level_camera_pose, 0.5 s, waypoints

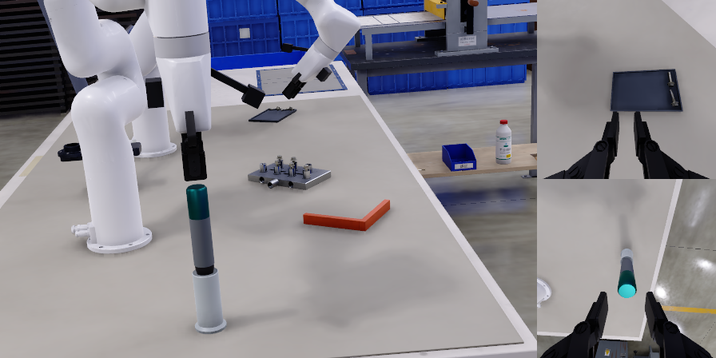R -131 323 1149, 0 100 0, 12 0 -99, 50. L 35 498 2446, -65 74 18, 40 13 91, 20. Camera 588, -2 30 95, 100 7 0
R467581537500600500512500401050 L509624861435574518540513591020

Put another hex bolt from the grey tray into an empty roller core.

L508630884431567528528489595020
